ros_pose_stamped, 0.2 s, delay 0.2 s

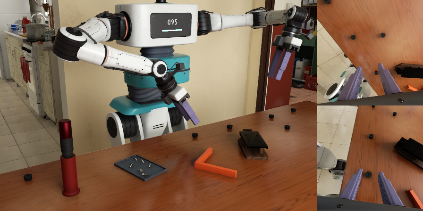R 317 -31 80, 7 59 -81, 99 -11 0, 44. L 385 362 214, -11 -26 -96, 92 -39 0, 44. Base. Camera 1196 -792 480, -79 54 -29, 57 82 0
right_pose: {position: {x: 0.3168, y: -0.0308, z: 0.0800}, orientation: {x: -0.710, y: -0.633, z: -0.231, w: 0.206}}
right_gripper: {position: 0.0444}
left_pose: {position: {x: 0.3848, y: 0.3616, z: 0.2139}, orientation: {x: 0.826, y: 0.545, z: -0.120, w: 0.080}}
left_gripper: {position: 0.0442}
base: {forward: 0.0000, left: 0.0000, turn_left: 0.000}

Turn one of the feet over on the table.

right_pose: {position: {x: 0.3129, y: -0.0194, z: 0.0492}, orientation: {x: -0.755, y: -0.558, z: -0.277, w: 0.203}}
left_pose: {position: {x: 0.3717, y: 0.4346, z: 0.1675}, orientation: {x: 0.713, y: 0.671, z: -0.146, w: 0.142}}
